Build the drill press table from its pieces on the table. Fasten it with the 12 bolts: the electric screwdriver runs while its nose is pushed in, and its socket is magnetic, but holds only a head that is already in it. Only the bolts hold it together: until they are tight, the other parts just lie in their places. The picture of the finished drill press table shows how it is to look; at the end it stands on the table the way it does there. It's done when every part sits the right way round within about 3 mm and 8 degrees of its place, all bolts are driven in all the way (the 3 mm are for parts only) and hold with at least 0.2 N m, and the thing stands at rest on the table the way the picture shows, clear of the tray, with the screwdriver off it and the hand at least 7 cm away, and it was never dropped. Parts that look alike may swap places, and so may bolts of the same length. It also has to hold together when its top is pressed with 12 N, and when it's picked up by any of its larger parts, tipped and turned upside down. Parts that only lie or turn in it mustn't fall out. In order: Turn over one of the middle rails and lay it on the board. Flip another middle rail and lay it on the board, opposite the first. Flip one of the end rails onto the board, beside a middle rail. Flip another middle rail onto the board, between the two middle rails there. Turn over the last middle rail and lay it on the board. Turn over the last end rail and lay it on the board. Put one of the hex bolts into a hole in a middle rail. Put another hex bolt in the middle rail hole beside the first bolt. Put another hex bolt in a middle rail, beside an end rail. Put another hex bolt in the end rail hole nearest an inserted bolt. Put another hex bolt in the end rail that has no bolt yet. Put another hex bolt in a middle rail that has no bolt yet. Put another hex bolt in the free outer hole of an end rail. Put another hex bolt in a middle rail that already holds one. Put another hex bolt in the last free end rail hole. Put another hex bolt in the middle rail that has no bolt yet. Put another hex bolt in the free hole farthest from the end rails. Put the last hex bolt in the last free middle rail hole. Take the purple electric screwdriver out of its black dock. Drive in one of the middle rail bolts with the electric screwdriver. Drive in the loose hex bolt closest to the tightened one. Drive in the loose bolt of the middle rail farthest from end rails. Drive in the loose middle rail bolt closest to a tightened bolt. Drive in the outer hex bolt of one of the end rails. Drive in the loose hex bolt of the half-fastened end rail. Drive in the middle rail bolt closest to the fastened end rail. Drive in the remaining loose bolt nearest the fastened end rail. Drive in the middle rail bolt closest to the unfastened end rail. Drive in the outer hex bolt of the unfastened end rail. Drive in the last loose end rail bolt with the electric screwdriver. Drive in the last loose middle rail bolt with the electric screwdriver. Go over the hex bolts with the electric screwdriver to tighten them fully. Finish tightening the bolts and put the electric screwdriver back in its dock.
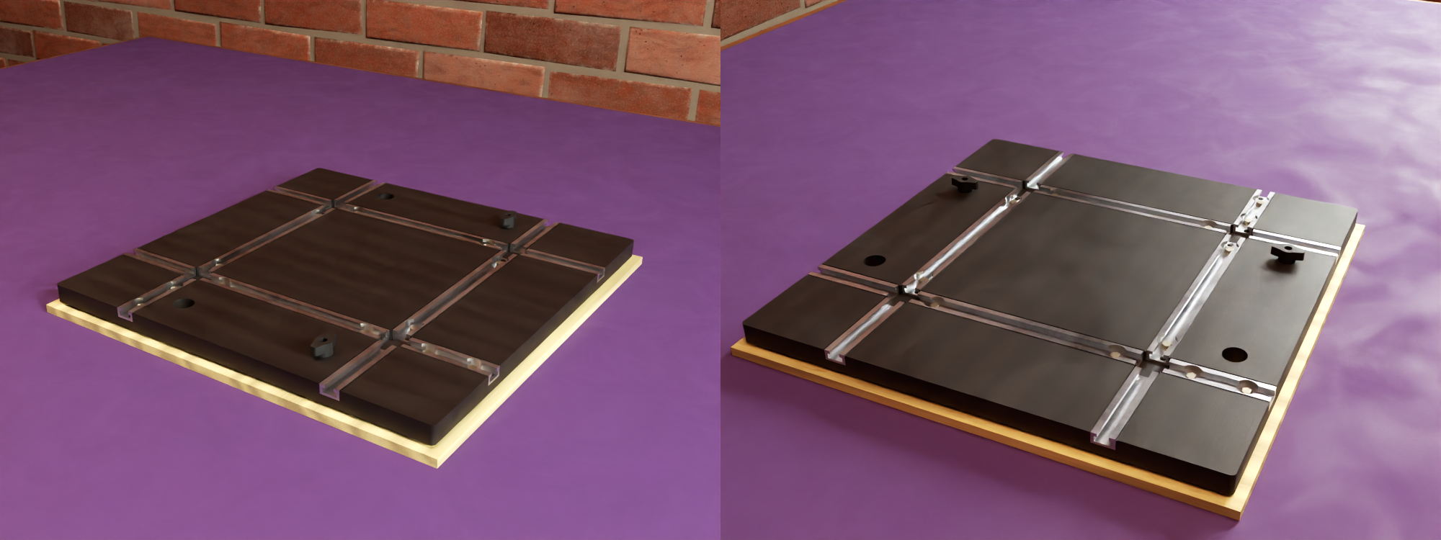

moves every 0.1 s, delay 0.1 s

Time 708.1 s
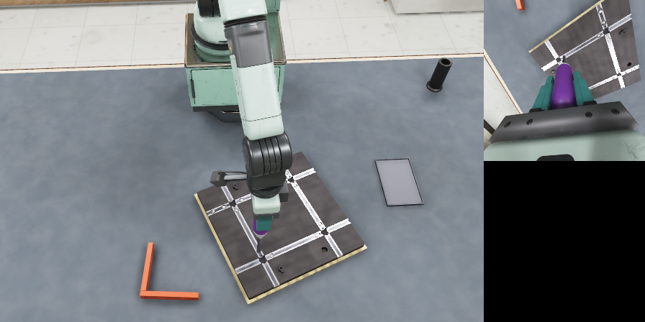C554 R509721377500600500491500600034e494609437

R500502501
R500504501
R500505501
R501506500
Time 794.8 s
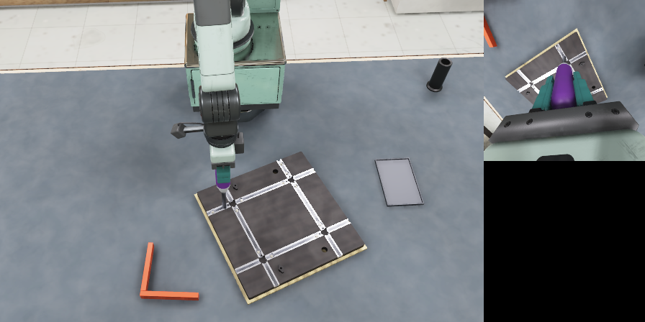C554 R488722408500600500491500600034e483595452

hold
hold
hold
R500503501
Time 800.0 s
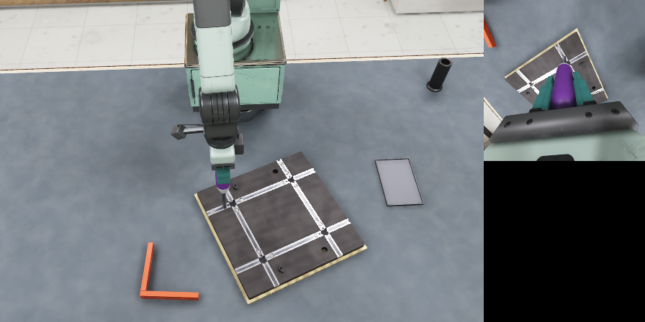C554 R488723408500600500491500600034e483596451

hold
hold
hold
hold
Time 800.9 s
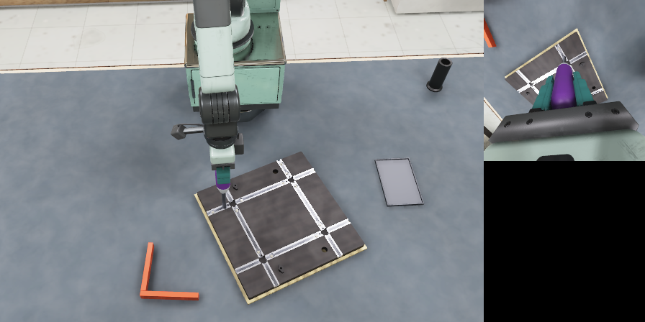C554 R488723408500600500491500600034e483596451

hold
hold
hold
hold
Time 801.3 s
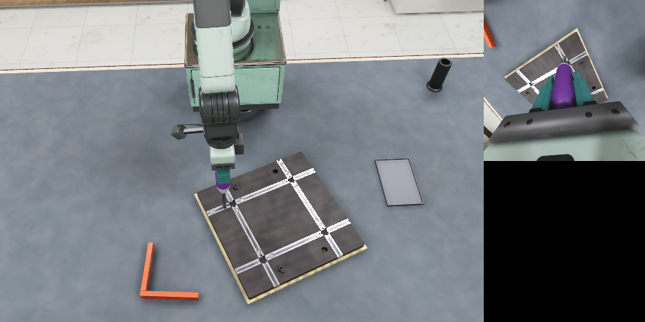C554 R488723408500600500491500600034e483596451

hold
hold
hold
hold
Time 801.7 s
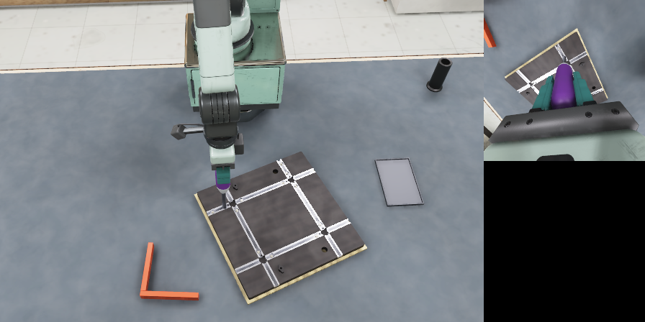C554 R488723408500600500491500600034e483596451

hold
hold
hold
hold
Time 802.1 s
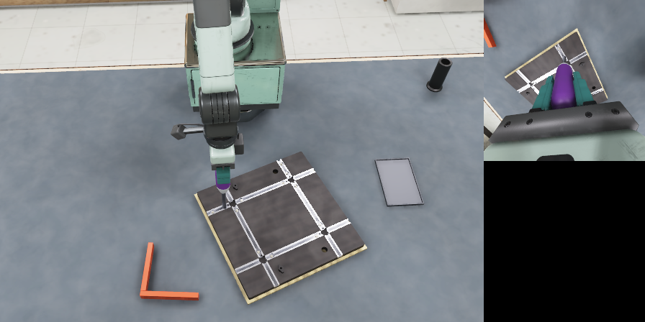C554 R488723408500600500491500600034e483596451

hold
hold
hold
hold
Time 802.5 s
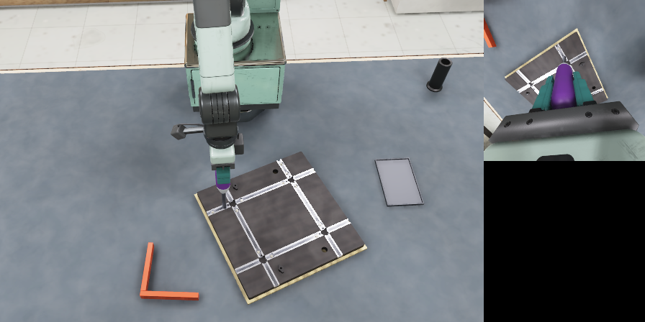C554 R488723408500600500491500600034e483596451

hold
hold
hold
hold
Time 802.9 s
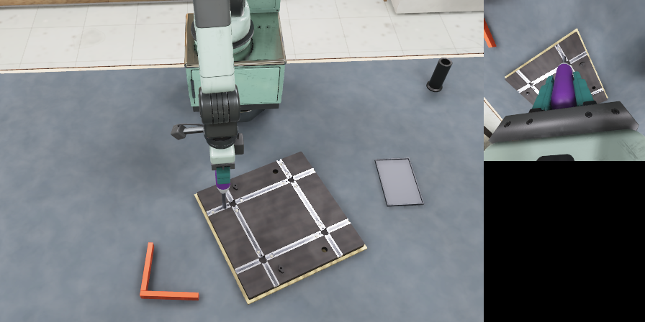C554 R488723408500600500491500600034e483596451

hold
hold
hold
hold
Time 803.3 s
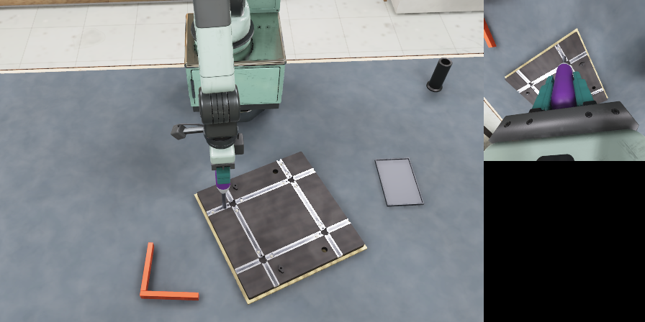C554 R488723408500600500491500600034e483596451

hold
hold
hold
hold
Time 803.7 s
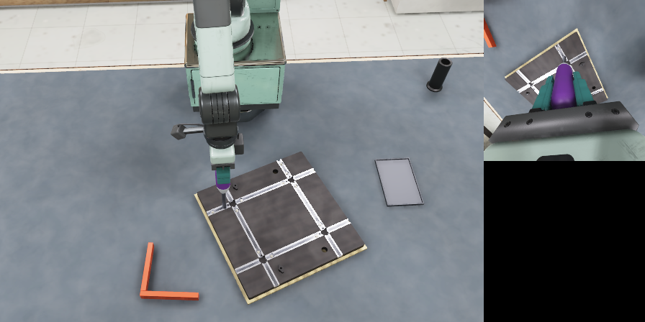C554 R488723408500600500491500600034e483596451

hold
hold
hold
hold
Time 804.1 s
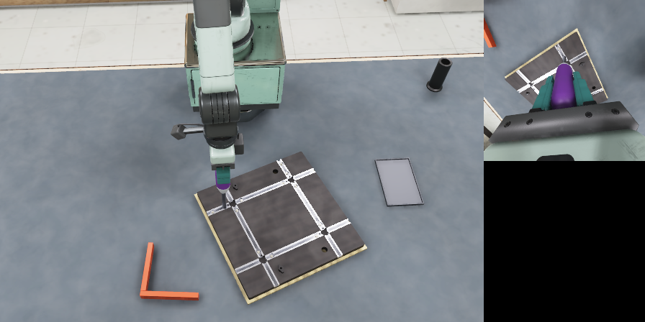C554 R488723408500600500491500600034e483596451

hold
hold
hold
hold
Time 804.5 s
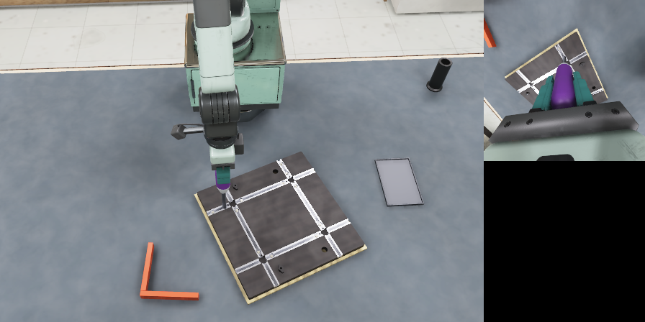C554 R488723408500600500491500600034e483596451

hold
hold
hold
hold
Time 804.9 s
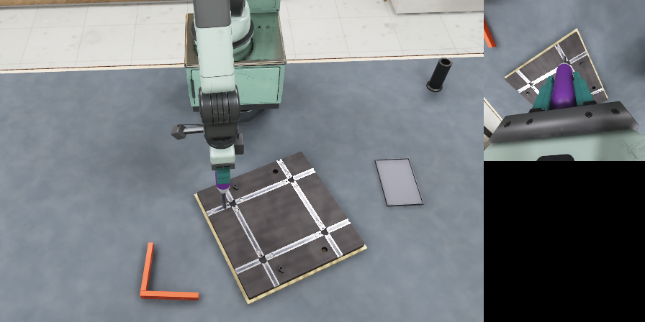C554 R488723408500600500491500600034e483596451

hold
hold
hold
hold
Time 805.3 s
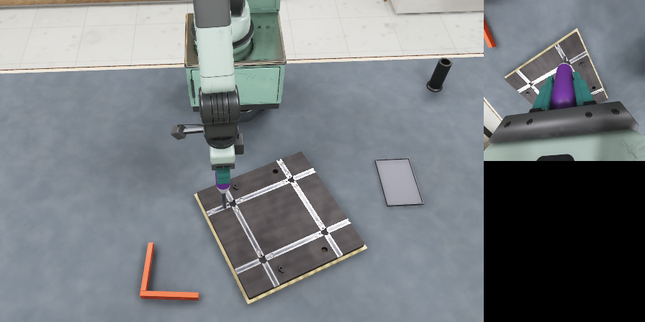C554 R488723408500600500491500600034e483596451

hold
hold
hold
hold
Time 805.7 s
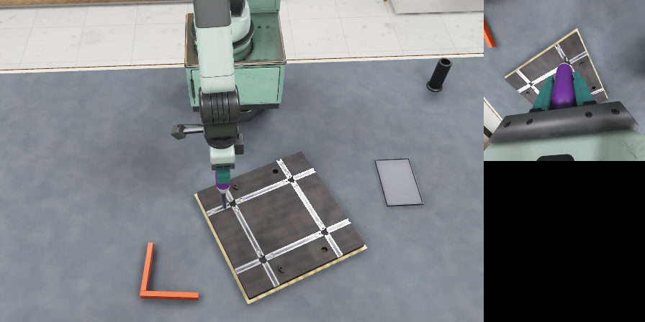C554 R488723408500600500491500600034e483596451

hold
hold
hold
hold
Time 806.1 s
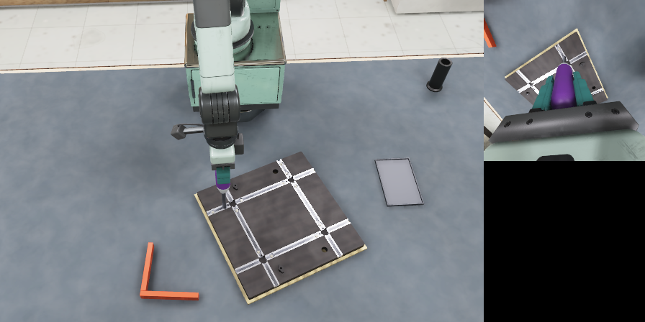C554 R488723408500600500491500600034e483596451

hold
hold
hold
hold
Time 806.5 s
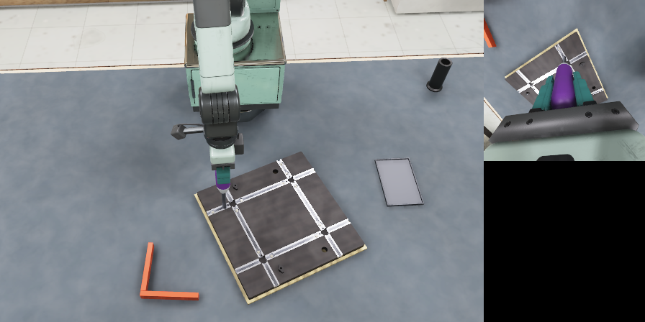C554 R488723408500600500491500600034e483596451

hold
hold
hold
hold
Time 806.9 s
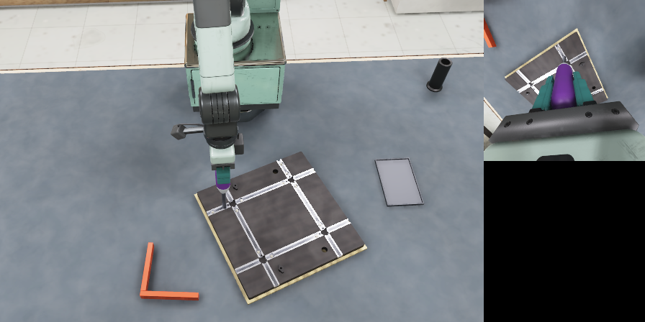C554 R488723408500600500491500600034e483596451

hold
hold
hold
hold
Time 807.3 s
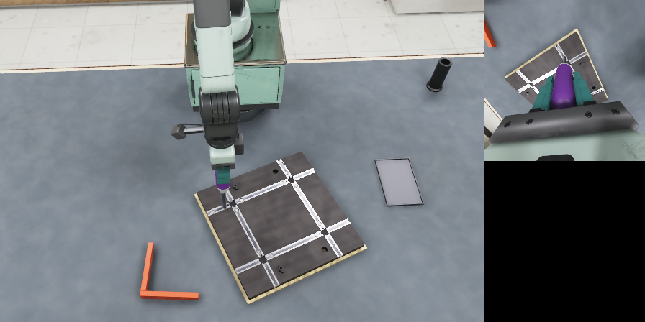C554 R488723408500600500491500600034e483596451

hold
hold
hold
hold
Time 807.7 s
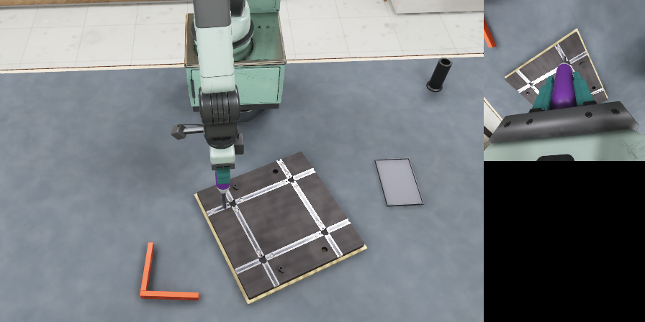C554 R488723408500600500491500600034e483596451

hold
hold
R500503501
R500499500
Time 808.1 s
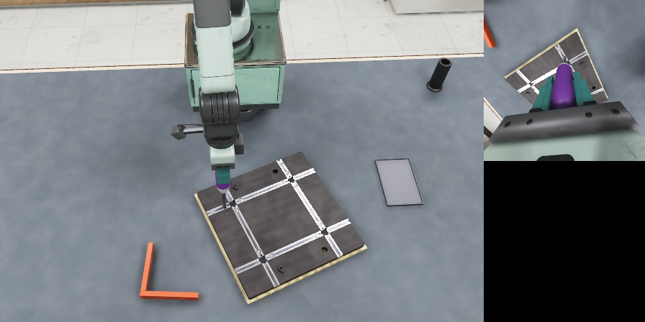C554 R488723408500600500491500600034e483595451

R500494500
R497488499e502495508
R492482496
R486486493
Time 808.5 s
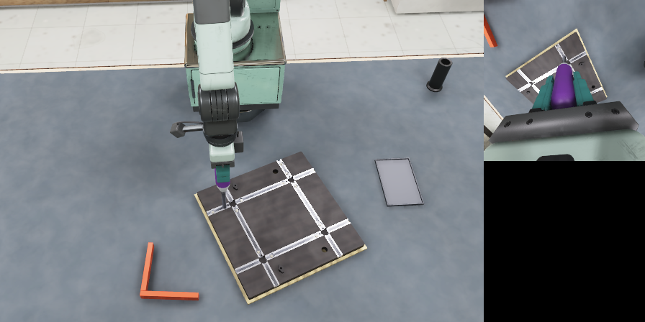C554 R487720408500600500491500600034e483594453

R483495492
R487501494
R493503497
R497505498
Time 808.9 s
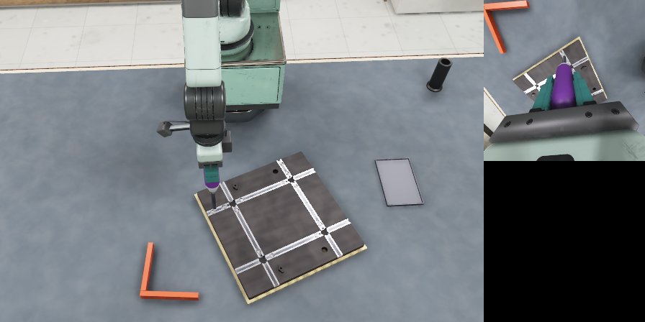C554 R481718405500600500491500600034e480594453

R499505499
R500505500
R500504500
R500503500
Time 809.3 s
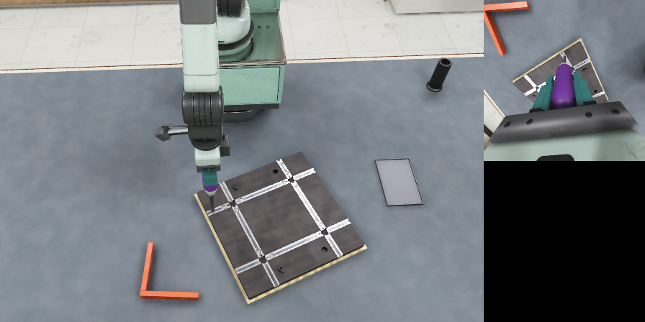C554 R481721404500600500491500600034e480596452

R500503500
R500503500
R500503500
R500504500
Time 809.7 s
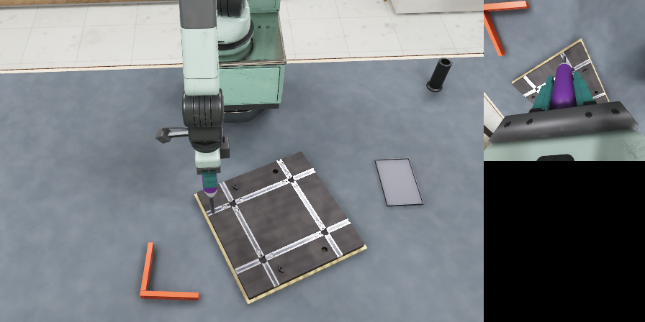C554 R480722404500600500491500600034e480596451

R500505501
R500505501
R500505501
R500504501
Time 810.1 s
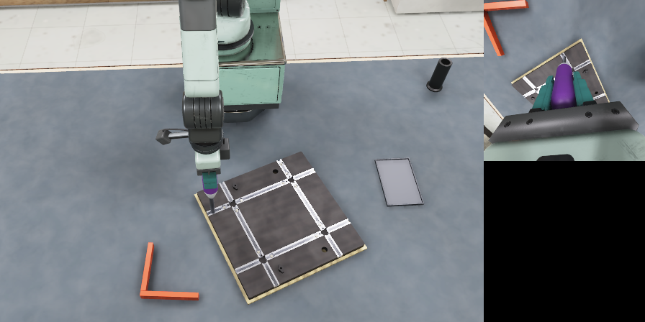C554 R480723404500600500491500600034e480597450

hold
hold
hold
hold
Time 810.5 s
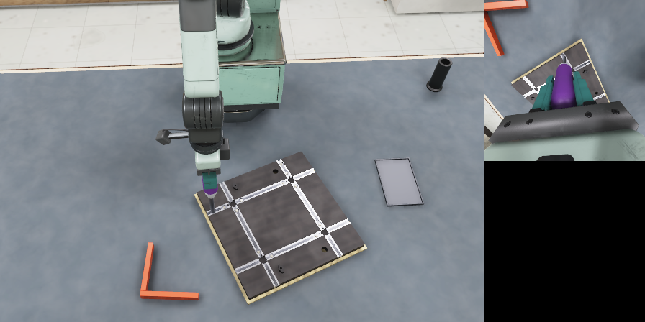C554 R480723404500600500491500600034e480597450

hold
hold
hold
hold
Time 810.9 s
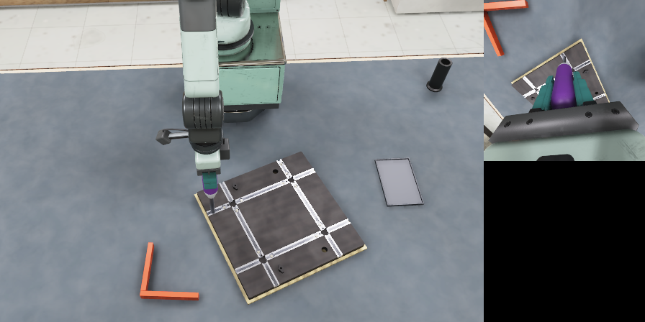C554 R480723404500600500491500600034e480597450

hold
hold
hold
hold
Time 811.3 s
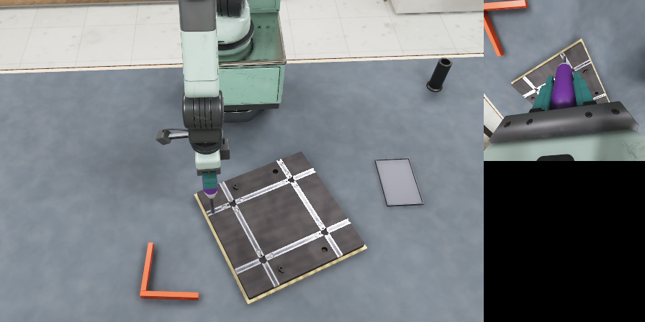C554 R480723404500600500491500600034e480597450

hold
hold
hold
hold
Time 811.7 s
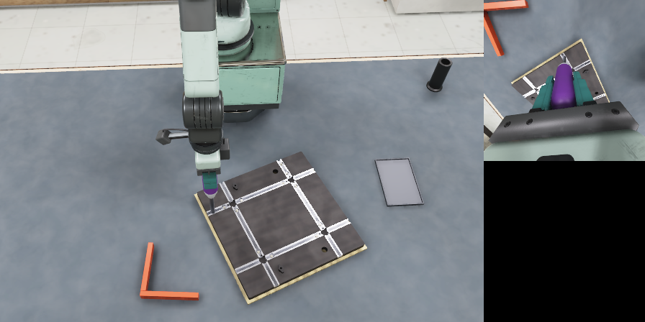C554 R480723404500600500491500600034e480597450

hold
hold
hold
hold
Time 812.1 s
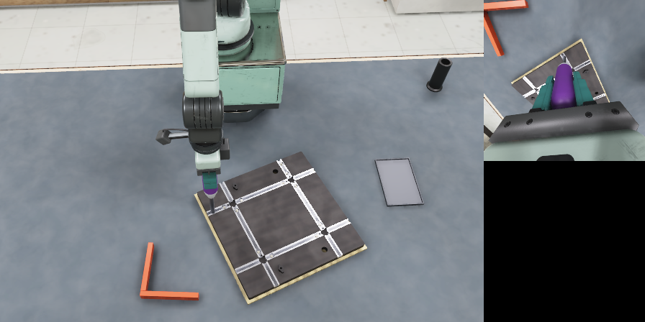C554 R480723404500600500491500600034e480597450

hold
hold
hold
hold
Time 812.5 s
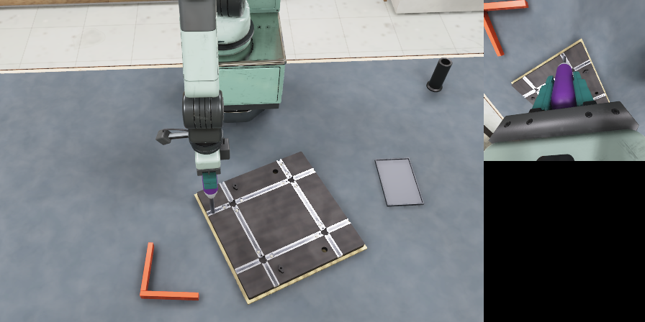C554 R480723404500600500491500600034e480597450

hold
hold
hold
hold
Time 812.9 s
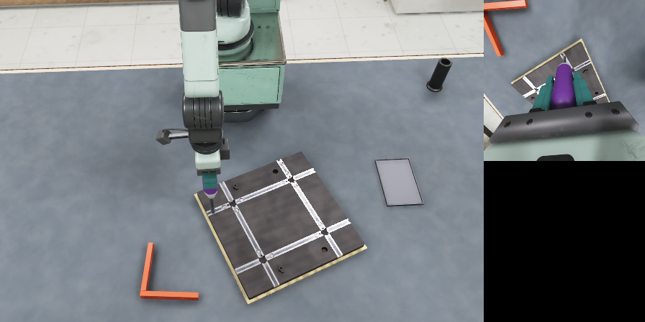C554 R480723404500600500491500600034e480597450

hold
hold
hold
hold
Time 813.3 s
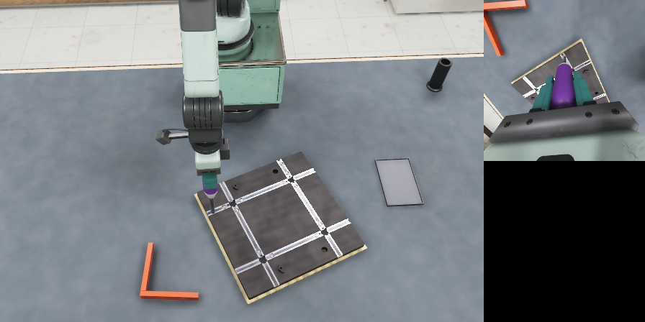C554 R480723404500600500491500600034e480597450

hold
hold
hold
hold
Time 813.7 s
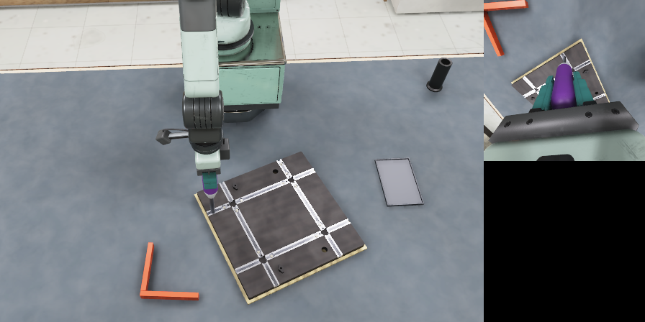C554 R480723404500600500491500600034e480597450

hold
hold
hold
hold
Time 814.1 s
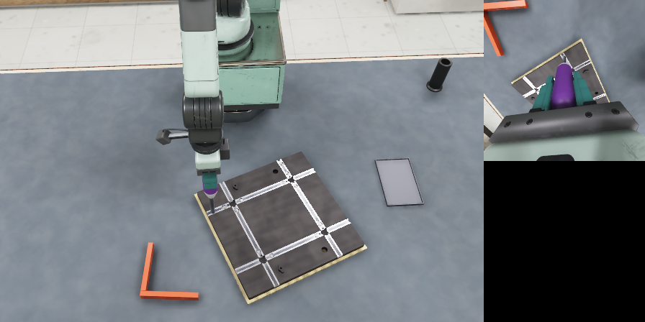C554 R480723404500600500491500600034e480597450

hold
hold
hold
hold
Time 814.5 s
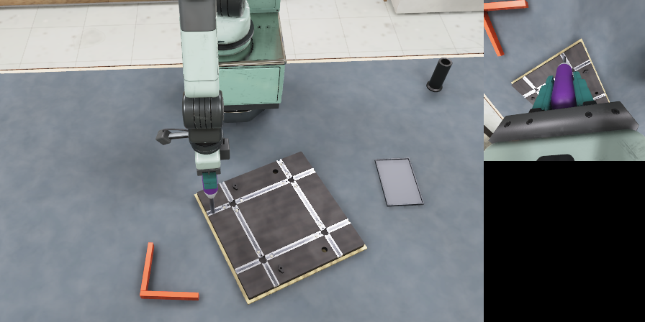C554 R480723404500600500491500600034e480597450

hold
hold
hold
hold
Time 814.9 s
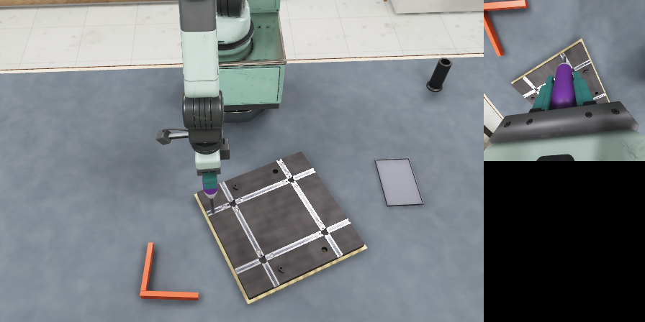C554 R480723404500600500491500600034e480597450

hold
hold
hold
hold
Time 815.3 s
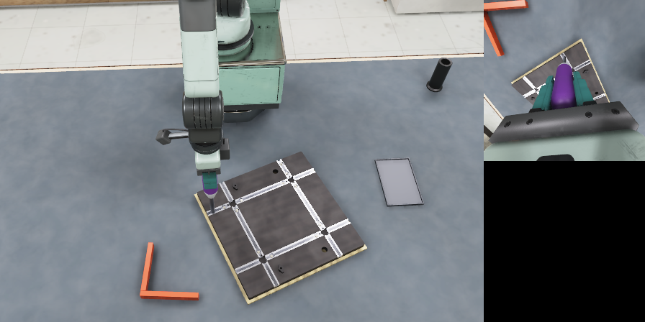C554 R480723404500600500491500600034e480597450

hold
hold
hold
hold
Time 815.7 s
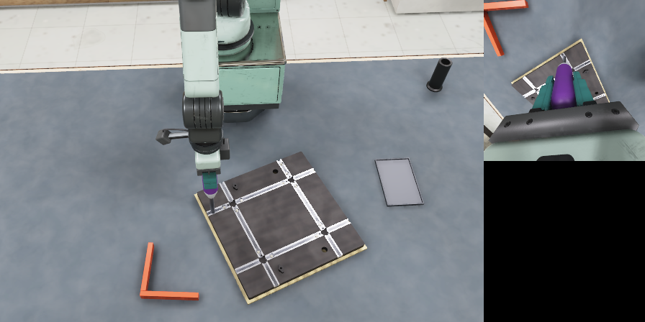C554 R480723404500600500491500600034e480597450

hold
hold
hold
hold
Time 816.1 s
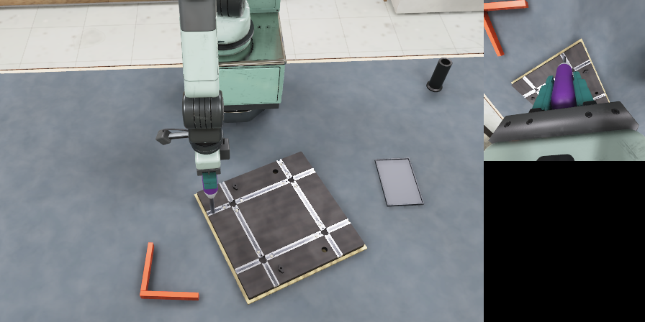C554 R480723404500600500491500600034e480597450

hold
hold
hold
R500502501
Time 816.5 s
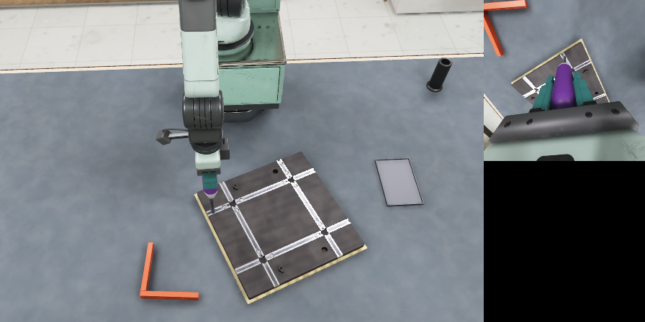C554 R480723404500600500491500600034e480597450

R500497500
R502490500
R506483501
R514478501
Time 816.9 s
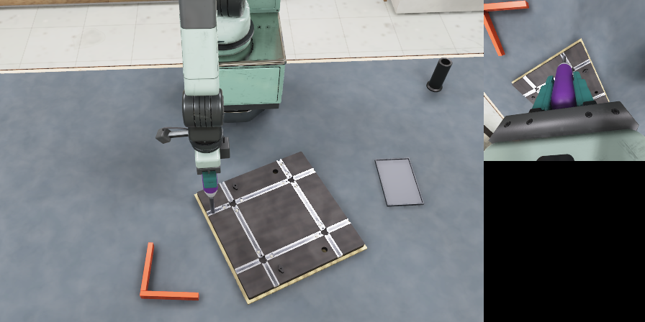C554 R481721404500600500491500600034e480596451

R525483501
R531491502
R530497502
R521502501
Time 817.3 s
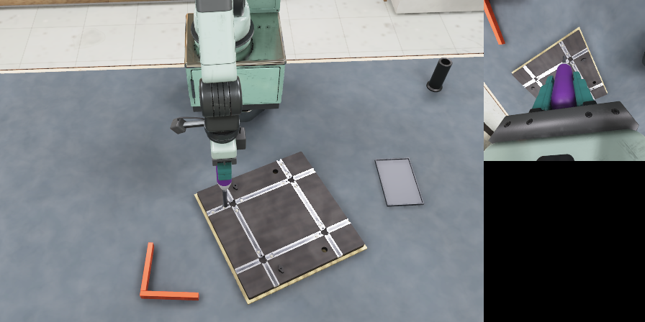C554 R492714405500600500491500600034e486592456

R513504500
R507503500
R503500500
hold
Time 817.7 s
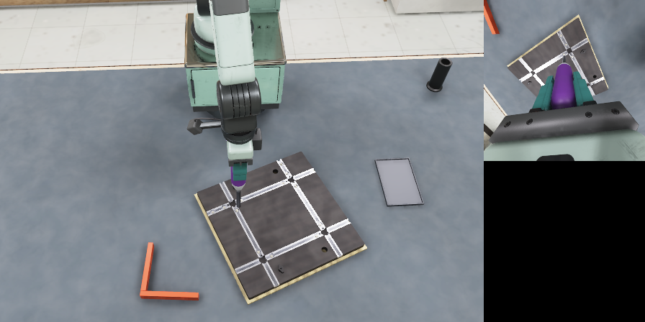C554 R497716405500600500491500600034e488593455

hold
hold
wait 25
R498502499
R494507498
